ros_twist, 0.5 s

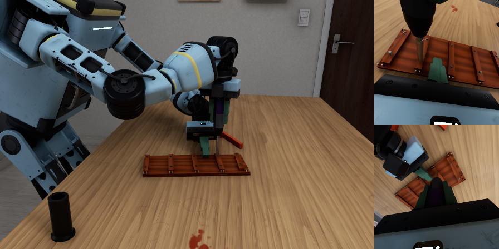R 568 -162 140, 1 1 -100, 98 -20 0, 30. L 532 -165 23, 17 -85 -50, -98 -19 -1, 0. Base. Camera 581 -1079 431, -11 94 -32, 99 12 1

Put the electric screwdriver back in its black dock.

right_twist: {linear: {x: 0.000, y: 0.000, z: 0.019}, angular: {x: 0.00, y: 0.00, z: 0.00}}
right_gripper: {position: 0.000}
left_twist: {linear: {x: 0.000, y: 0.000, z: 0.000}, angular: {x: 0.00, y: 0.00, z: 0.00}}
left_gripper: {position: 0.000}
cmd_vel: {linear: {x: 0.000, y: 0.000}, angular: {z: 0.000}}
